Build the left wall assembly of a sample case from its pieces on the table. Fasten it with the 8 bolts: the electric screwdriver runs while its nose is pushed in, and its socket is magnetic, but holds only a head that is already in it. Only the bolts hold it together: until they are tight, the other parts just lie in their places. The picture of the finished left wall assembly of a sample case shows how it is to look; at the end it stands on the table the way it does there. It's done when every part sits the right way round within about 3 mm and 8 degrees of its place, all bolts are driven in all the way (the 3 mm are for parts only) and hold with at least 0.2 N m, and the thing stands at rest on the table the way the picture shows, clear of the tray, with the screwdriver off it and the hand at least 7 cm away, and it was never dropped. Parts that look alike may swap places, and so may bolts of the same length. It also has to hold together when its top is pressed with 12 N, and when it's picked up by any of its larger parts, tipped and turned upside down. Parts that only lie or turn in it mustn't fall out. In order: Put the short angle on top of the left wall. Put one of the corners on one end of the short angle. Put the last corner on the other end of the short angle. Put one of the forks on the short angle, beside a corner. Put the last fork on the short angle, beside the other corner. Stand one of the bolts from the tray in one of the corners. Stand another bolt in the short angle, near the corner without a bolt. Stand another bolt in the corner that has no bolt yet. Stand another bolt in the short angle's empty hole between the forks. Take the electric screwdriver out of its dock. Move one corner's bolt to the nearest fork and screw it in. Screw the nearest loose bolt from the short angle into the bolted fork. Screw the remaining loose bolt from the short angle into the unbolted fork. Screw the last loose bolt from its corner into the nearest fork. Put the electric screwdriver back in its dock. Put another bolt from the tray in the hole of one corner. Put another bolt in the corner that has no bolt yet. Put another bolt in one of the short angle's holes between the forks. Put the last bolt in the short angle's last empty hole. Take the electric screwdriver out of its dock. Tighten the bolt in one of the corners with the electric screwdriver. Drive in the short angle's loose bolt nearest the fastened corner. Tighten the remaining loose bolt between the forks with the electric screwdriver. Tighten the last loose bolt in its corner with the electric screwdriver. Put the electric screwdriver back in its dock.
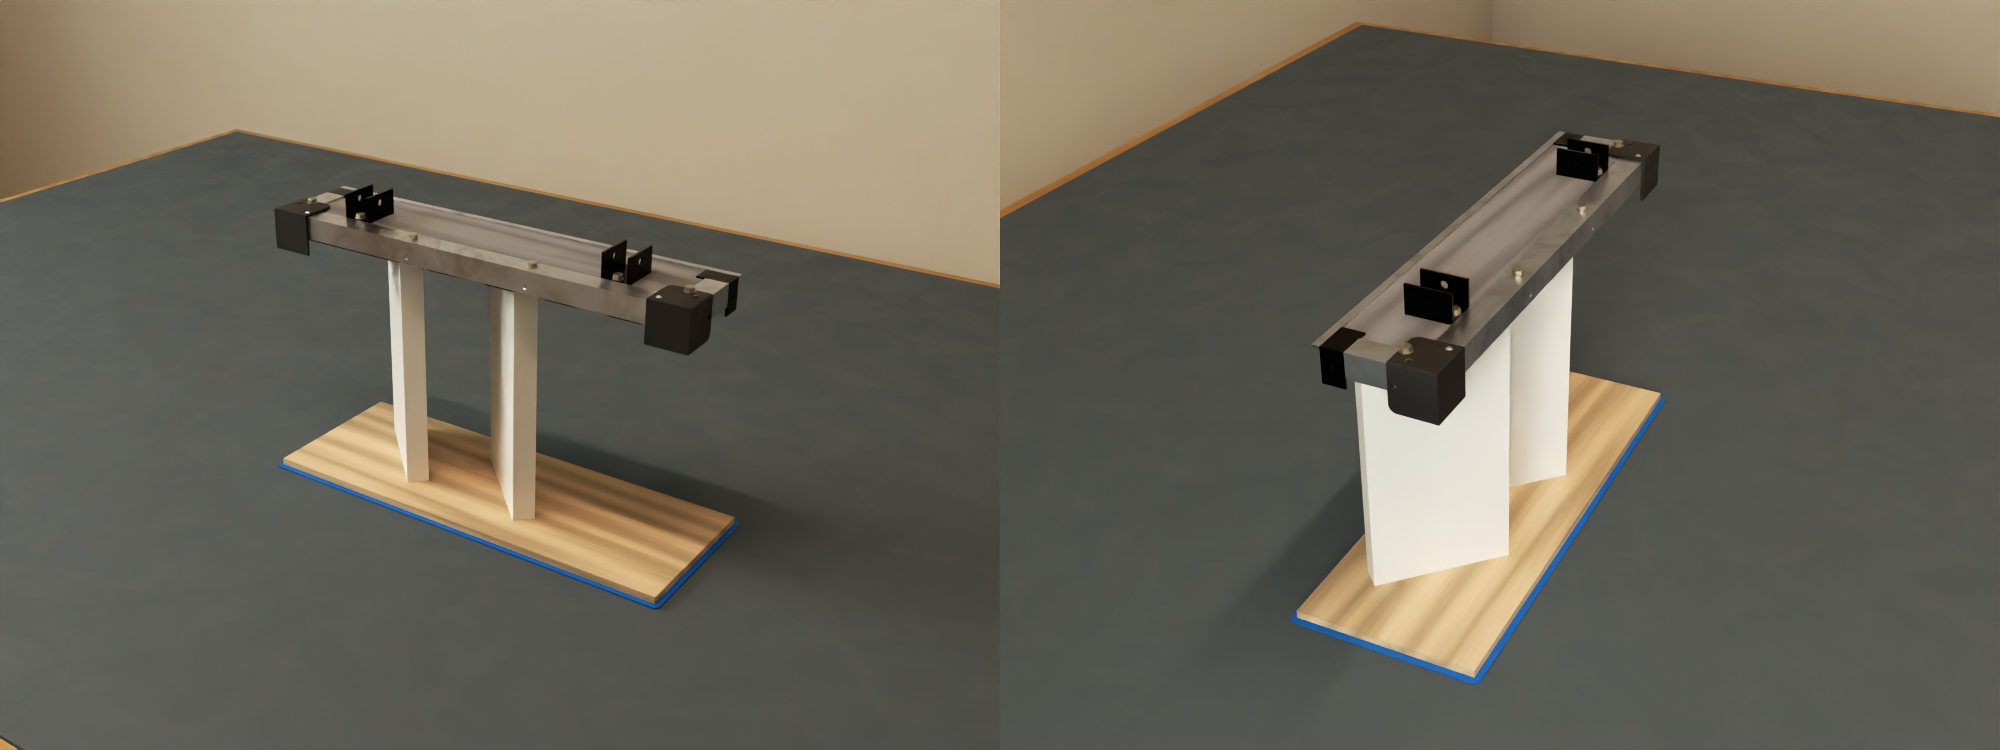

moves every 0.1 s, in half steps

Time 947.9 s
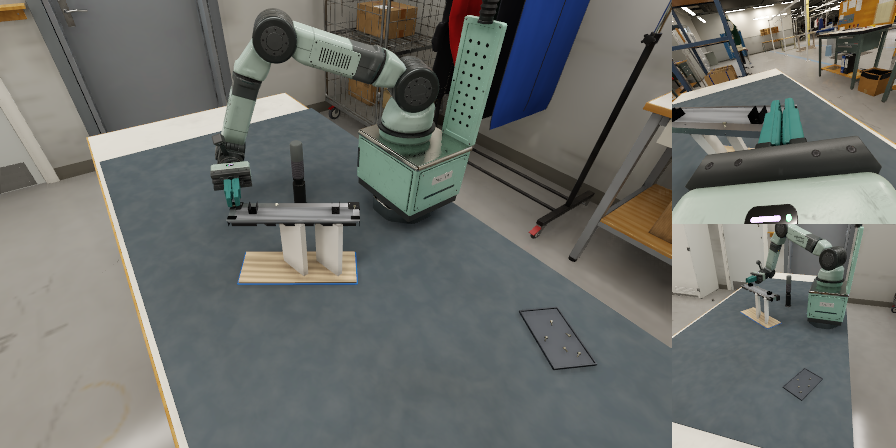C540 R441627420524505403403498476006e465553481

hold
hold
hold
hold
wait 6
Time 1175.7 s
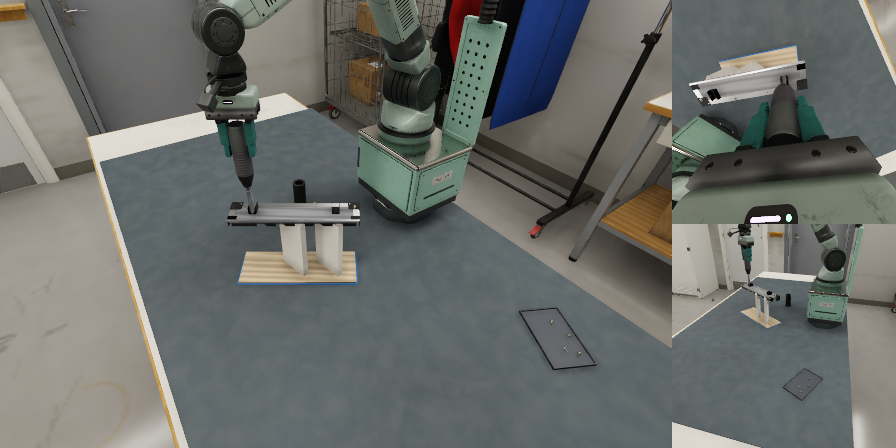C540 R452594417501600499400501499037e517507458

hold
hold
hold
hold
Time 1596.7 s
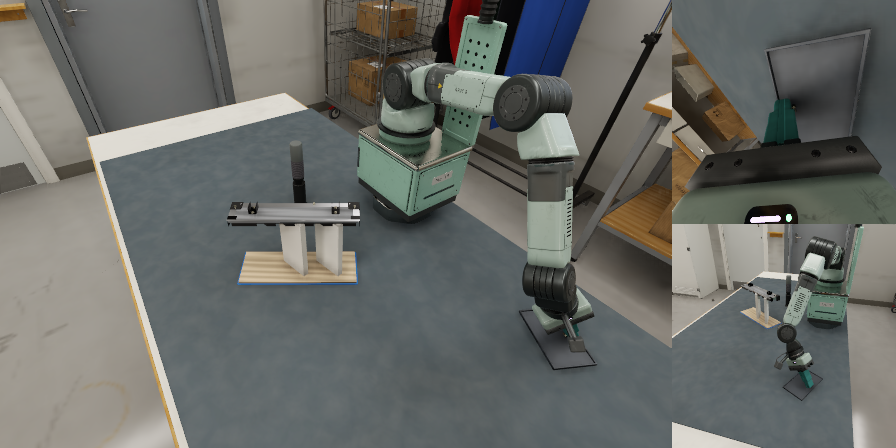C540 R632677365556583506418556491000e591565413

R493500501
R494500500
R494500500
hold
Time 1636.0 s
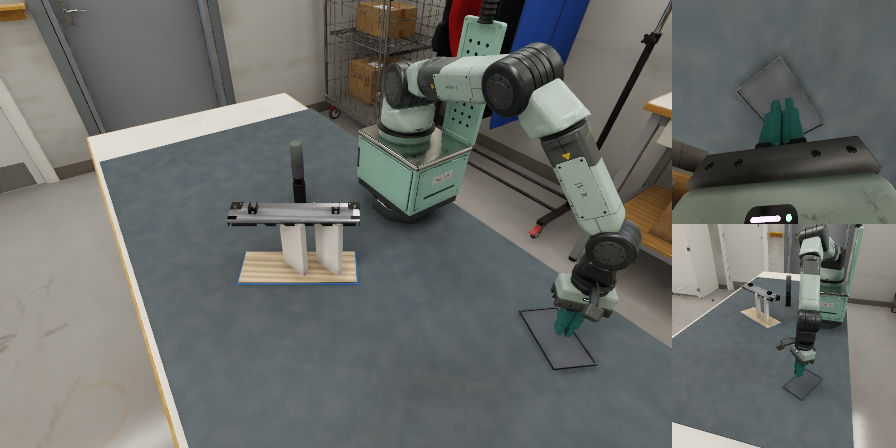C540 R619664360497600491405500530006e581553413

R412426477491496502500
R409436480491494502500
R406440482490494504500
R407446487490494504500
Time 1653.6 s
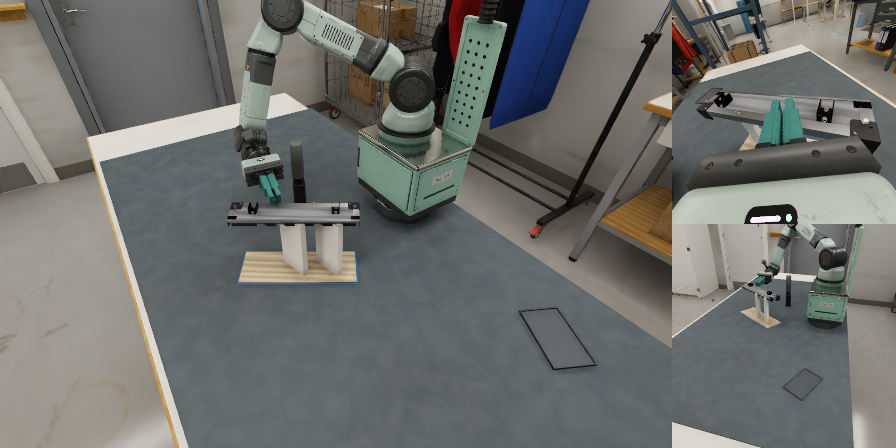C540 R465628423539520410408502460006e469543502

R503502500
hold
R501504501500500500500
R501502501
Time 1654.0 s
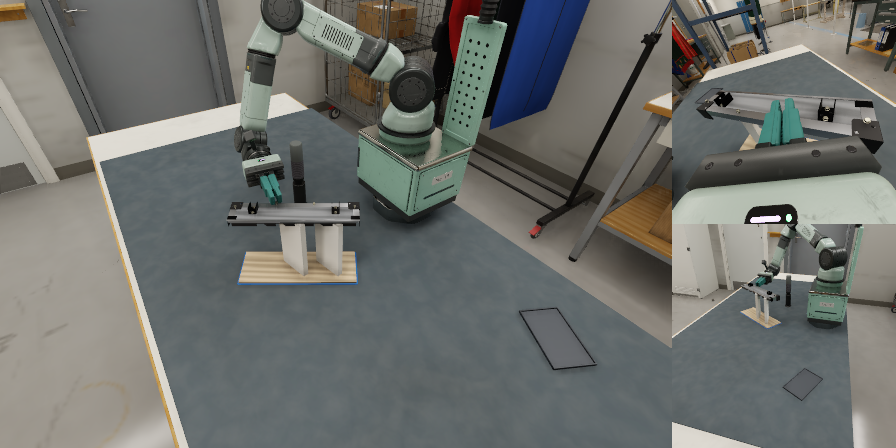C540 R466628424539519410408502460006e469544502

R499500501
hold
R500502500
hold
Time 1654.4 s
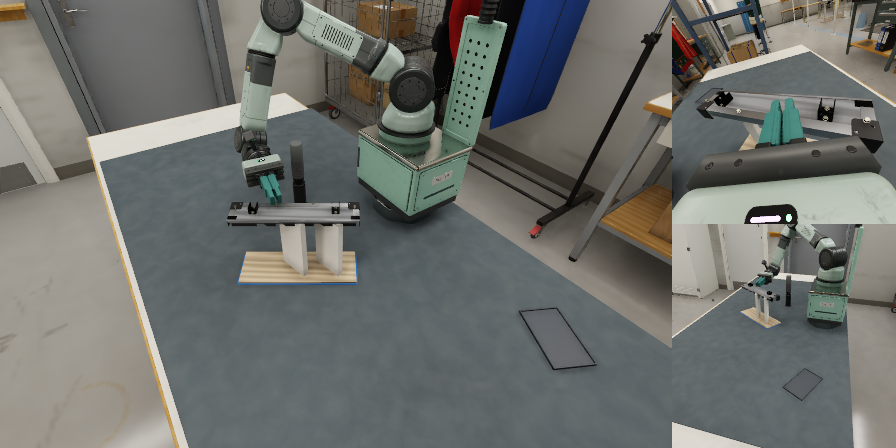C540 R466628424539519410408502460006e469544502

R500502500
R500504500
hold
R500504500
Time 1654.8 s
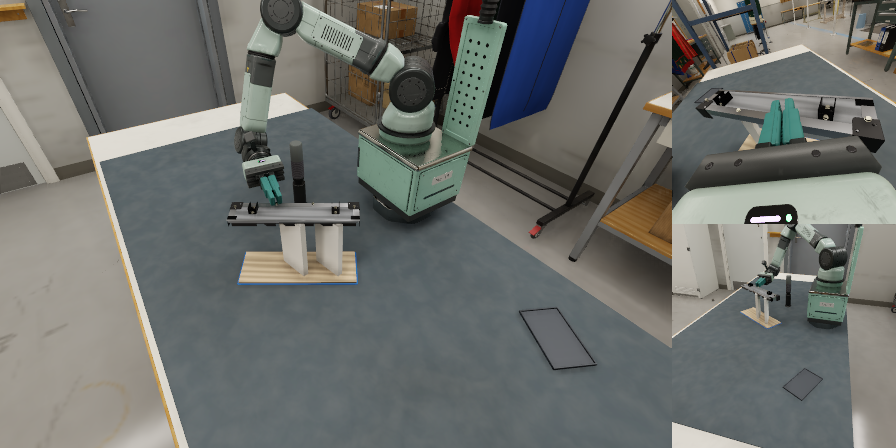C540 R466629424539519410408502460006e469544502

hold
R500504500
R499504501
hold
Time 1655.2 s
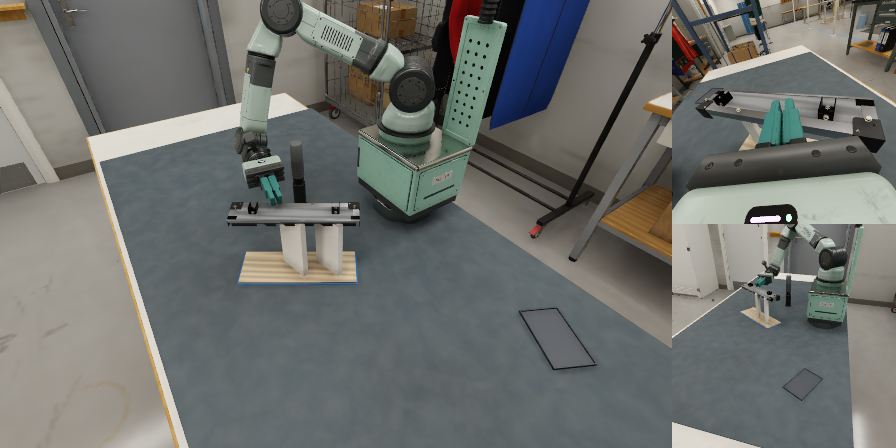C540 R466629424540519410408502460006e468545502

R500500500
hold
hold
hold
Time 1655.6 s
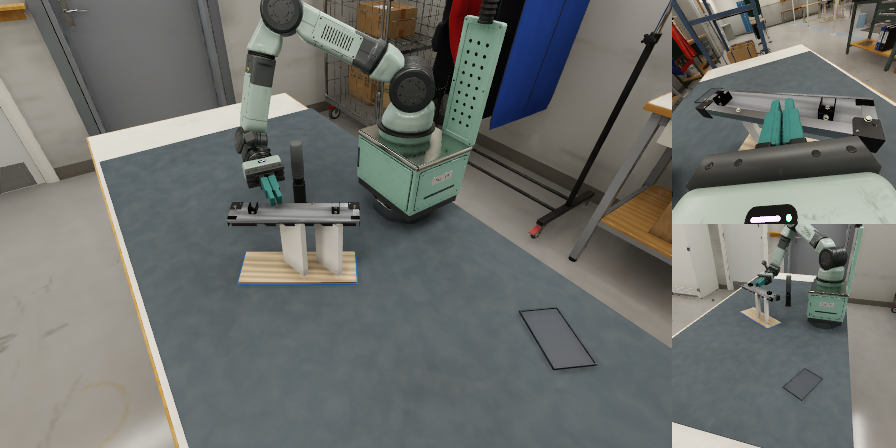C540 R466629424539519410408502460006e469544502

hold
hold
hold
hold
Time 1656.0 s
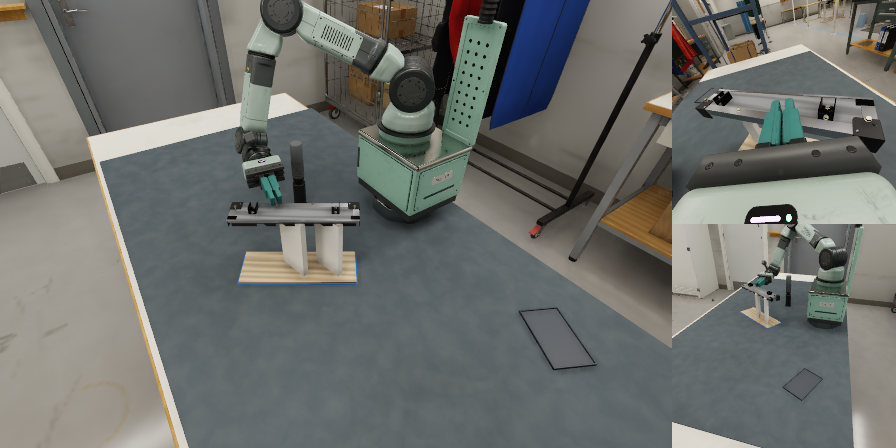C540 R466629424539519410408502460006e469544502

hold
hold
hold
hold
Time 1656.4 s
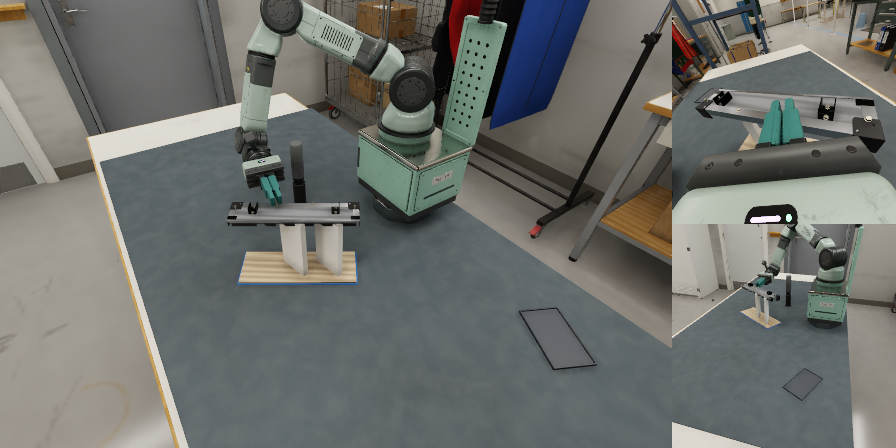C540 R466629424539519410408502460006e469544502

hold
hold
hold
hold
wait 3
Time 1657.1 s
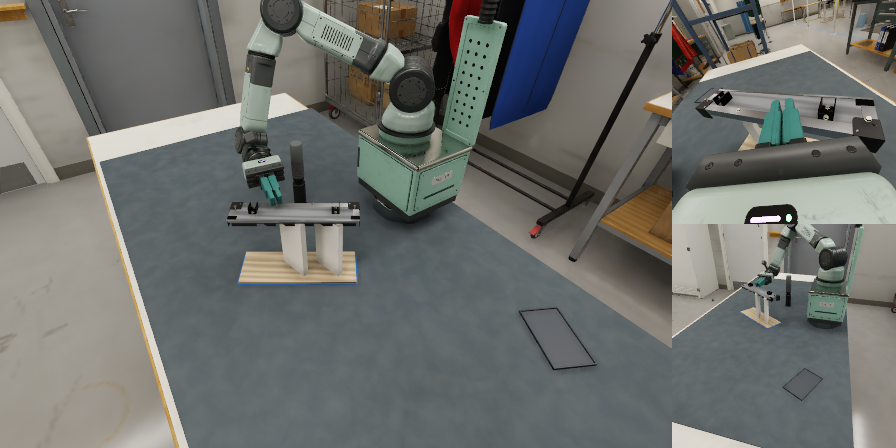C540 R466629424539519410408502460006e469544502

hold
hold
hold
hold
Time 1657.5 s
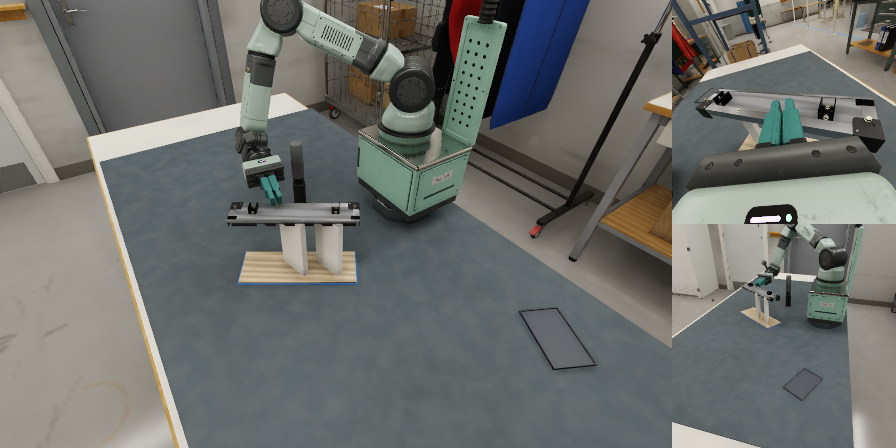C540 R466629424539519410408502460006e469544502

hold
hold
hold
hold
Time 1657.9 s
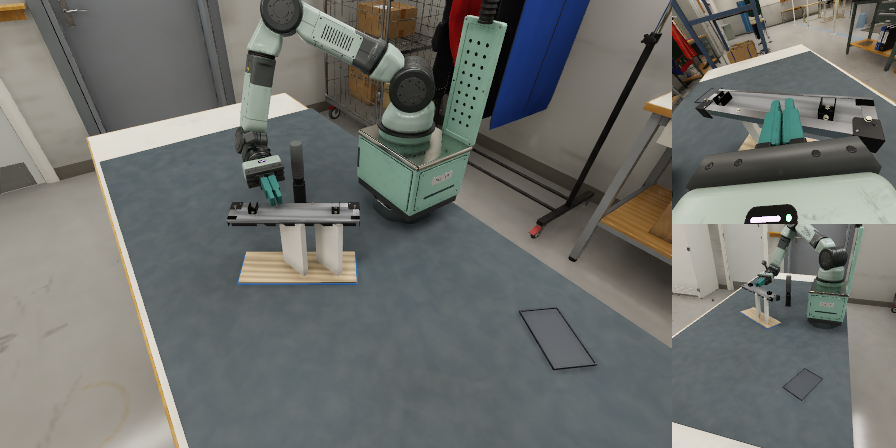C540 R466629424539519410408502460006e469544502

hold
hold
hold
hold
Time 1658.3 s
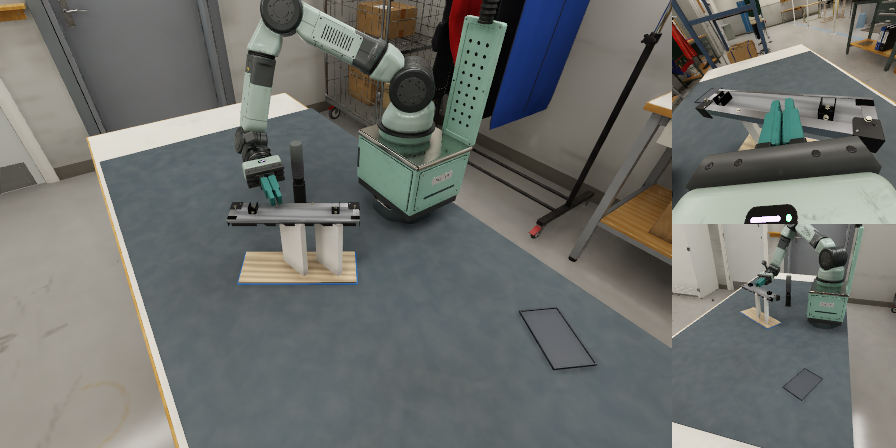C540 R466629424539519410408502460006e469544502

hold
hold
hold
hold
hold
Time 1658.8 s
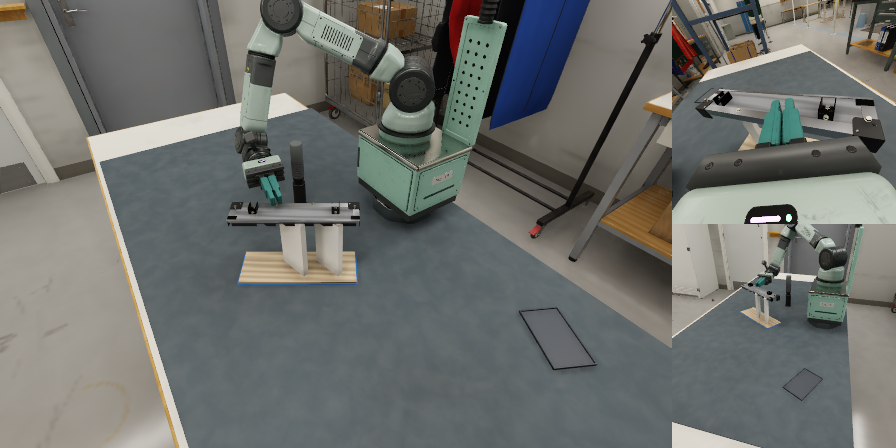C540 R466629424539519410408502460006e469544502

hold
hold
hold
hold
hold
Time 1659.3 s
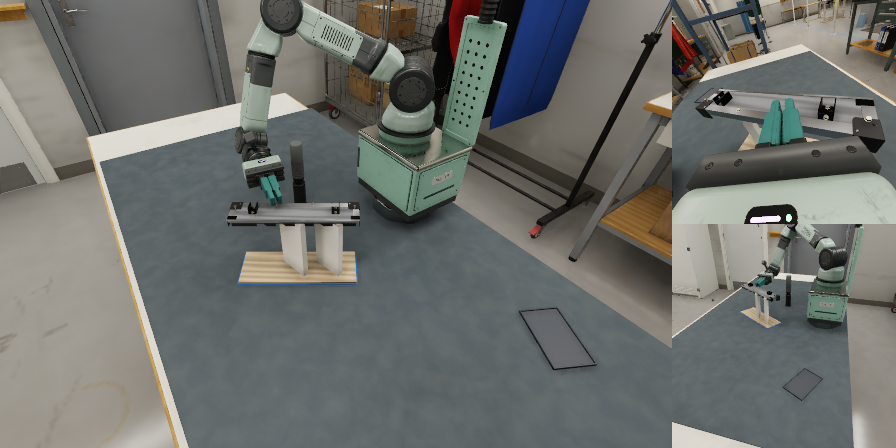C540 R466629424539519410408502460006e469544502

hold
hold
hold
hold
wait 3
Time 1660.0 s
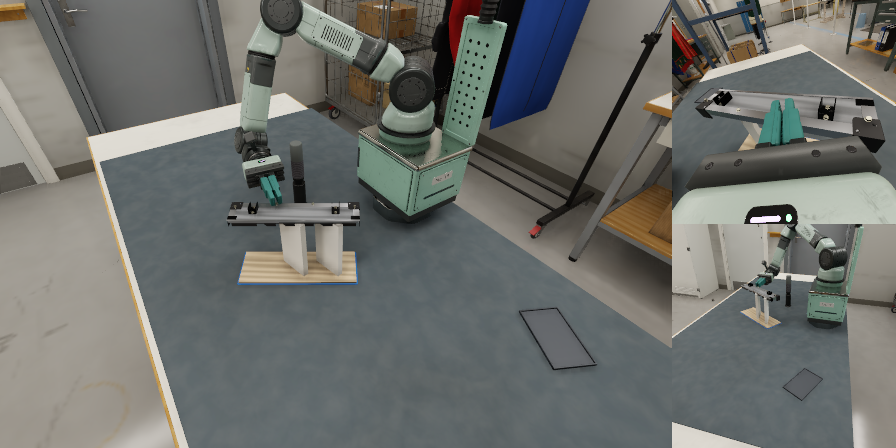C540 R466629424539519410408502460006e469544502

hold
hold
hold
hold
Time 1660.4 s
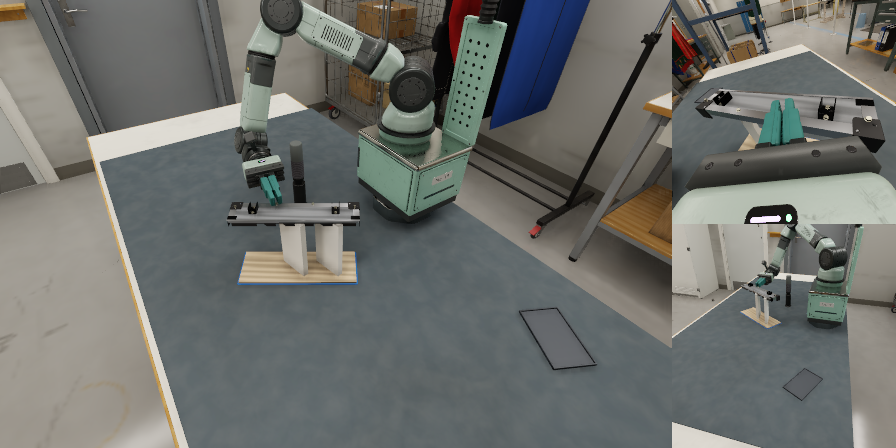C540 R466629424539519410408502460006e469544502

hold
hold
hold
hold
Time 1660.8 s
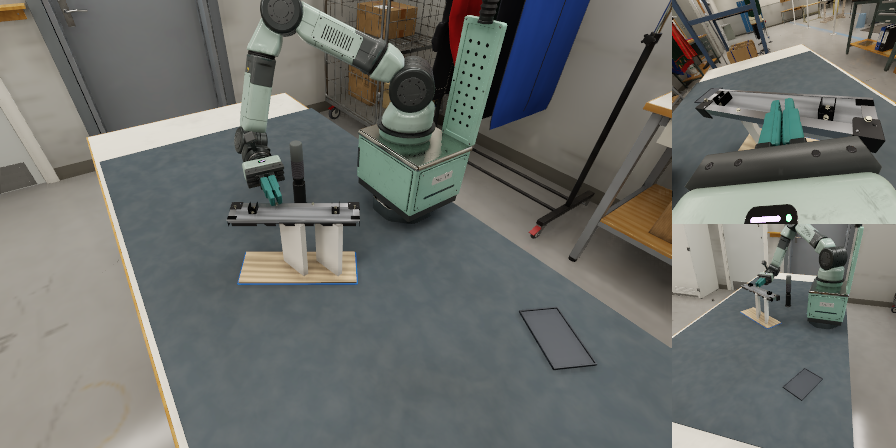C540 R466629424539519410408502460006e469544502

hold
hold
hold
hold
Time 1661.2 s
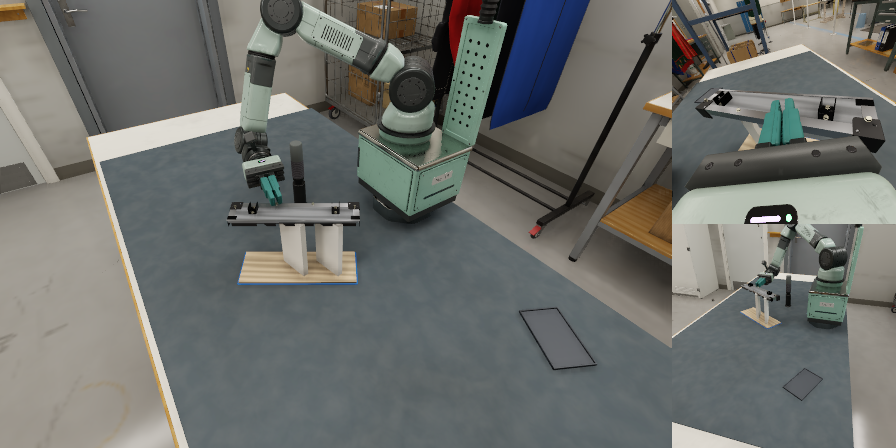C540 R466629424539519410408502460006e469544502

hold
hold
hold
hold
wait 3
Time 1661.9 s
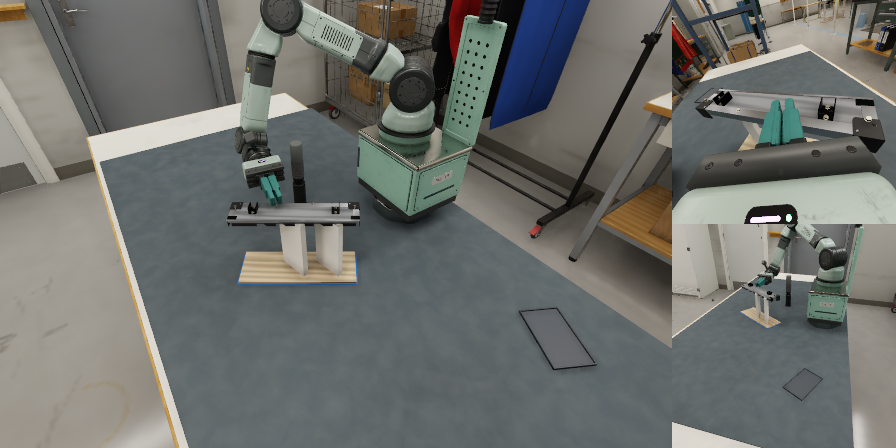C540 R466629424539519410408502460006e469544502

R500500500500500500514
R499500501500500500503
R500502500
R500502500
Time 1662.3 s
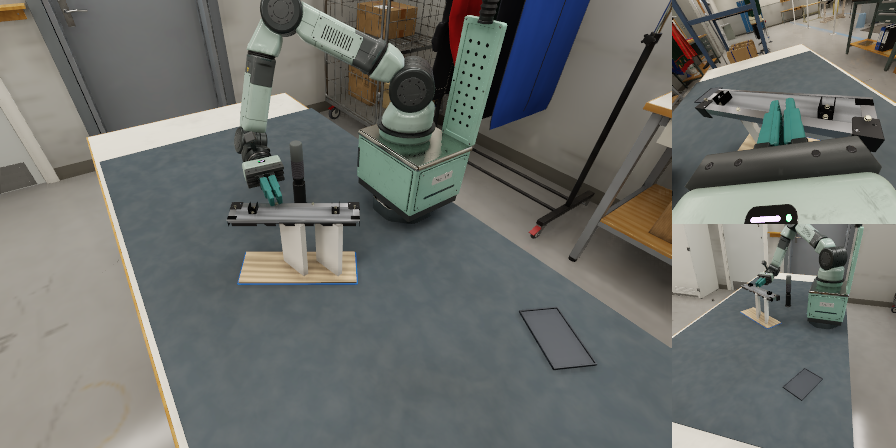C540 R466629424539519410408502460008e468545502

hold
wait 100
R500496500
R500488503
R497478506503504497540
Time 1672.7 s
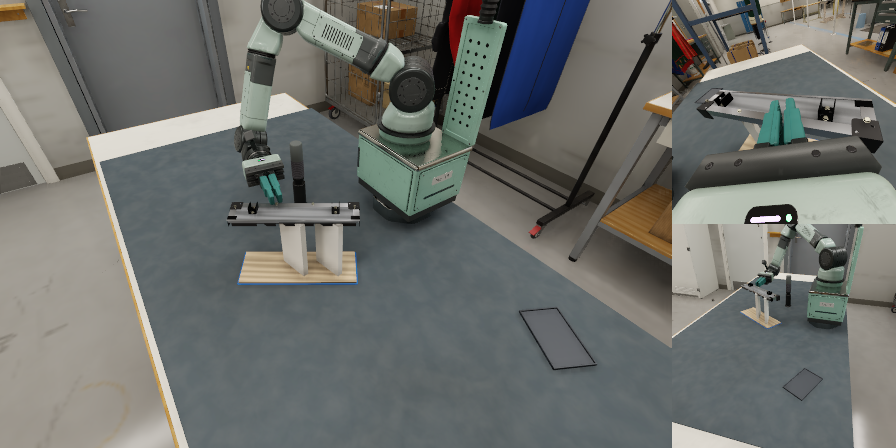C540 R466628424539520410408502460008e469544502

R492468510506510492540
R484464512514518482540
R481474512521526473540
R477482510524532467534
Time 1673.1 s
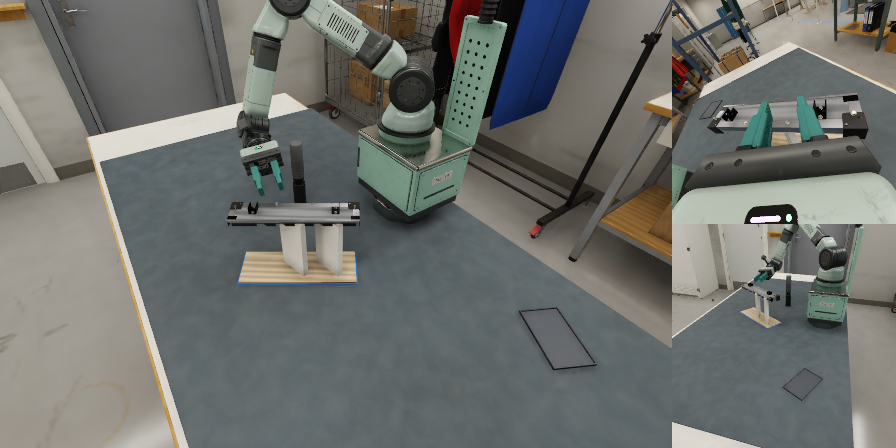C540 R462622426529525408405519475044e474535503

R478486509525536464500
R480488510523538463500
R479490513523540463500
R479490513520540463500
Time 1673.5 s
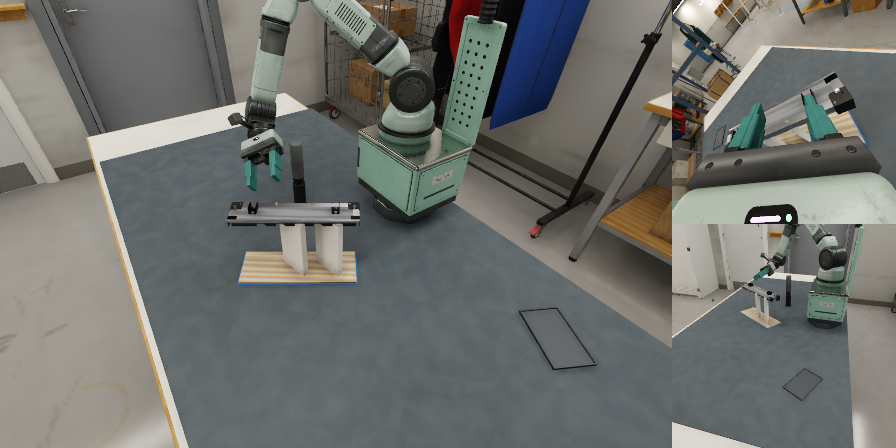C540 R458619428511536407411545506056e481526501

R479488513519542464500
R478490514516542464500
R481490515515542465500
R481492515513544464500
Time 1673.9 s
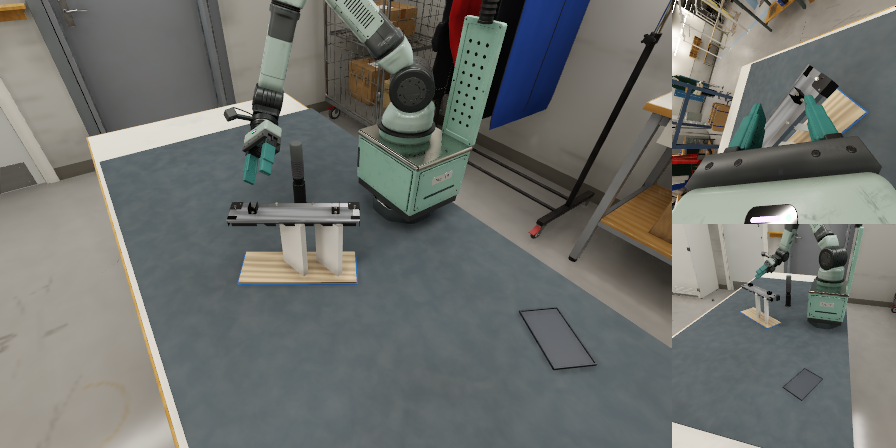C540 R454617431494546411432564537056e488518500

R481492515512546462500
R481492517509546465500
R483492520507546466500
R485494522507546466500
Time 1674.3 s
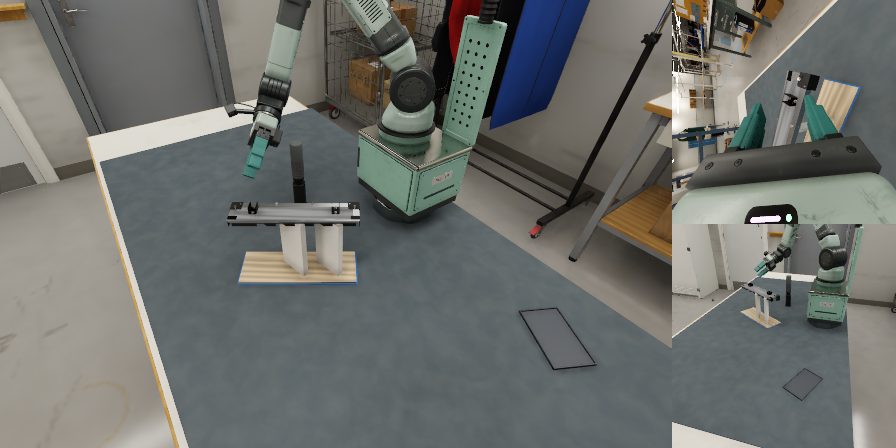C540 R450616435479555419466574558056e495511498

R485494522505548466500
R486492521502548466500
R489494521500548467500
R490494522500550467500
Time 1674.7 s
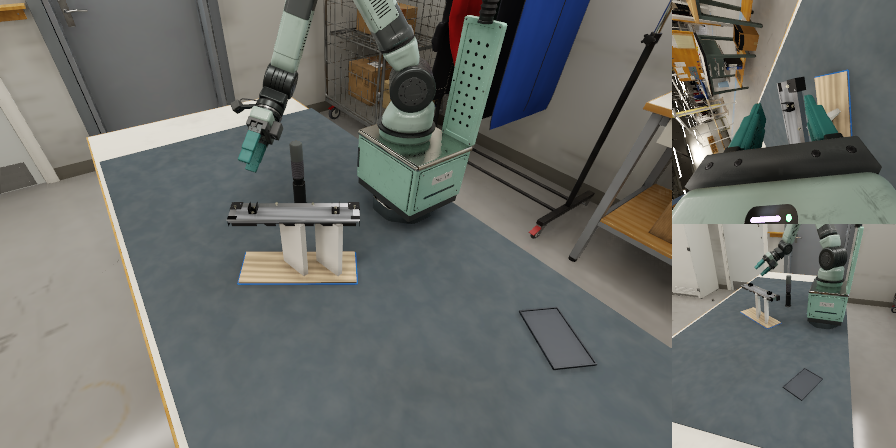C540 R447614439467563429506576565056e502507496

R493494522500550470500
R492494521499550472500
R493494522496550471500
R493496522494550473500
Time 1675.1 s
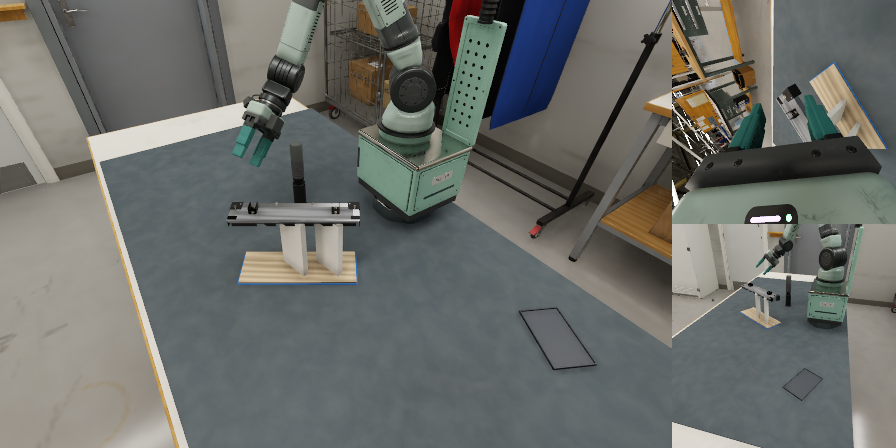C540 R446613444458569442544572554056e509503494

R495496524494550473500
R497498524494552473500
R499496525493554474500
R502496523493552477500
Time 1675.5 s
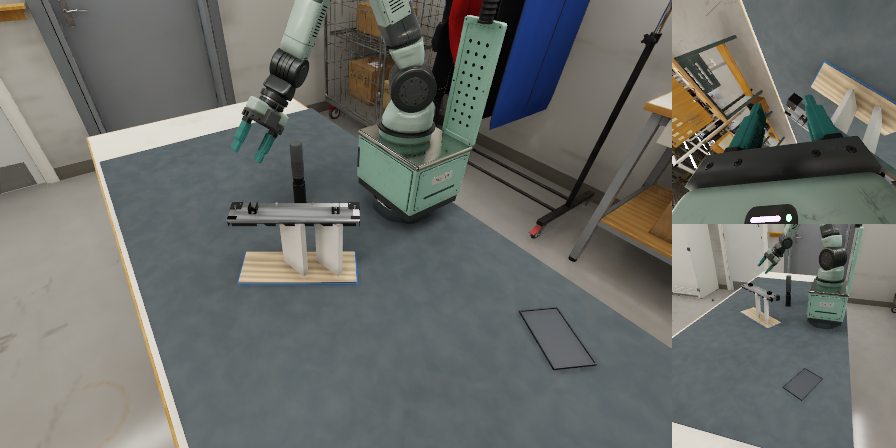C540 R445613449452576456572563529056e514500493

R502496526491552478500
R502496526491552478500
R503496527490554480500
R504496526488554481500
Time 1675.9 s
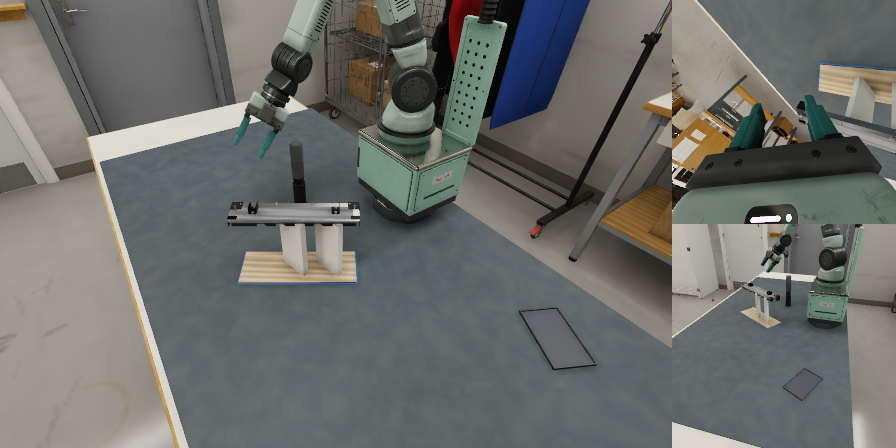C540 R446612454449581469586551494056e519498491

R507500526488554481500
R509500525488554481500
R509500525488554481500
R509500525488554484500
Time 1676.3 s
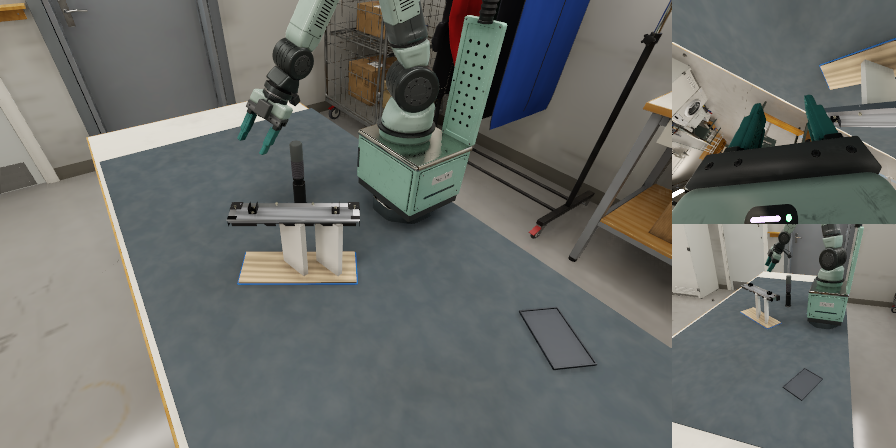C540 R447612460451585482582538457056e523497488

R510500526488554484500
R511500525487554485500
R513500526487554485500
R514500525487554485500
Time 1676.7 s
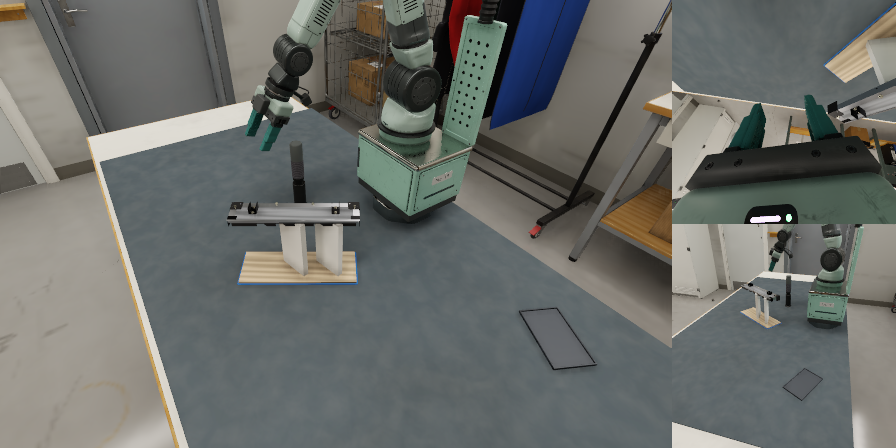C540 R450612465455589492562524425056e526497484

R514500525488556487500
R516502523488554487500
R517502522486554488500
R519502524486556488500
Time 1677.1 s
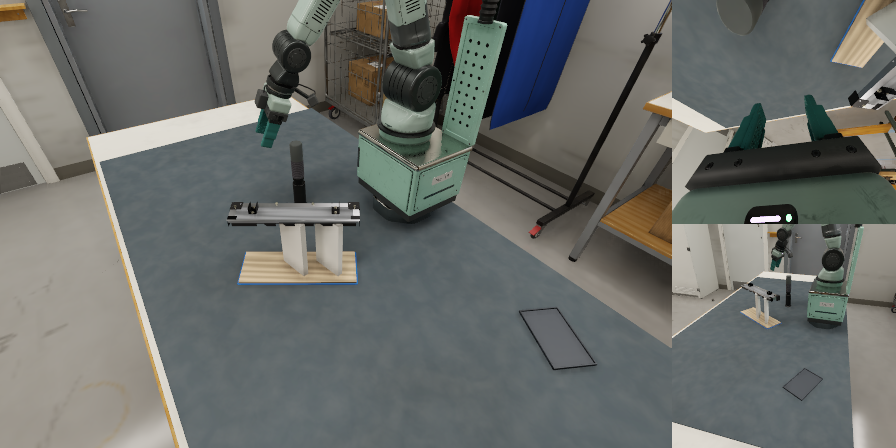C540 R453612470462593499529511405056e528496481

R520502522489556488500
R520502522489554488500
R520504522488554489500
R520504522488556489500
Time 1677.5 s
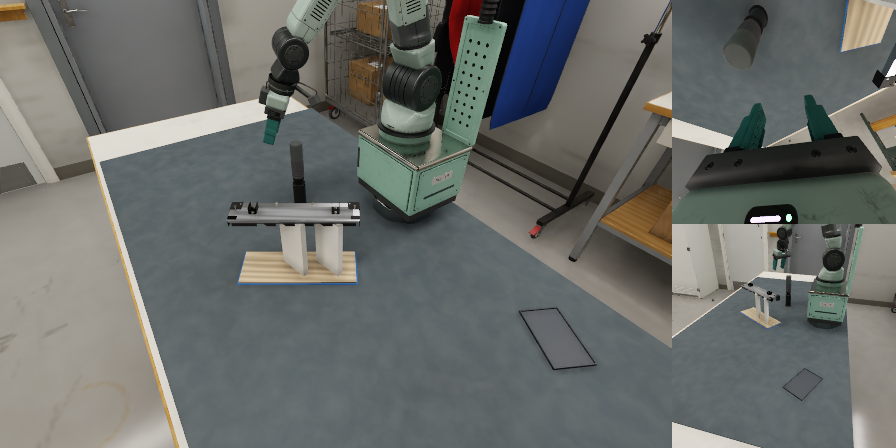C540 R457613474470595504496503400056e529496480

R523504522488556489500
R523504522488556489500
R524504521488556489500
R524504521488556487500
